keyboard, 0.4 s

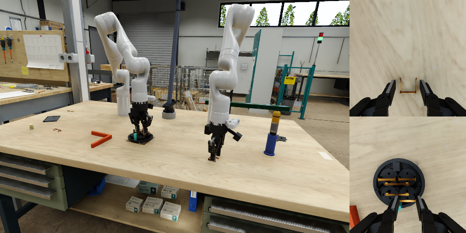R -158 339 894, 2 100 3, 88 0 -47, 35. L 188 379 730, 0 100 0, -55 0 -83, 50. Camera 410, 1 29 96, 100 -3 0

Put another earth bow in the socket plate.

R> d1 f1 w2 k1 j1 x10 L> f7
